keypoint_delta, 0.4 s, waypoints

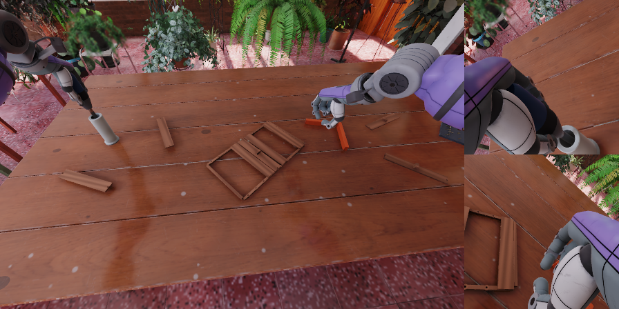R 257 347 412, 0 100 0, -29 0 96, 5, tips 17 33 107, 18 61 108, 7 44 74, -10 40 66. L -442 303 471, 3 100 -3, 36 -4 -93, 28, tips 15 -26 123, 21 -70 125, 4 -69 124, -12 -67 122. Base. Head -5 50. Camera 480, 0 77 64, 100 0 0

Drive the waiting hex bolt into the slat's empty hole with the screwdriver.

R500500500499500504502500495t500500500i500500500m500500500r500500499 L498414501494502514504500487t504472490i499517495m500506498r500500500 B500500500 E499500
